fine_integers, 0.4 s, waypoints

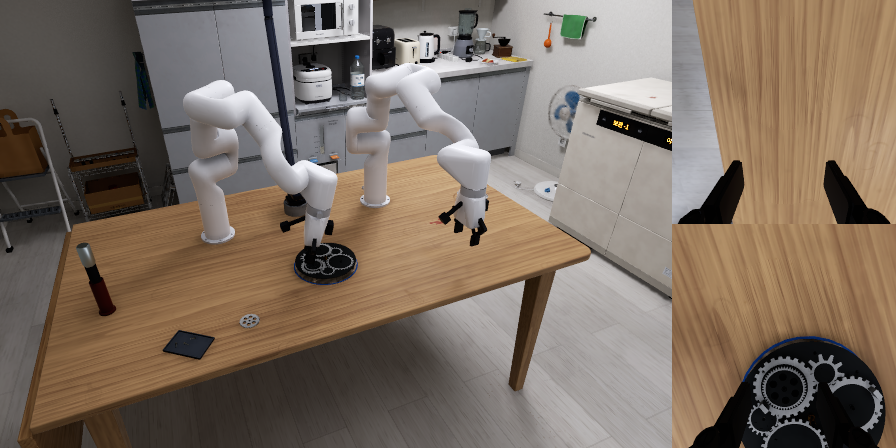R 420 -80 83, -6 -22 -97, -95 30 0, 65. L 583 400 120, 0 0 -100, -100 0 0, 77. Camera 1560 -420 902, -80 30 -52, 37 93 -3
41959,-8013,8322,17466,-23820,2027,6459,58275,39989,11962,-22198,22207,-25,7697

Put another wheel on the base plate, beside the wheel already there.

43281,-10057,8158,21474,-20529,1256,6458,58275,39985,11963,-22197,22207,-23,7697
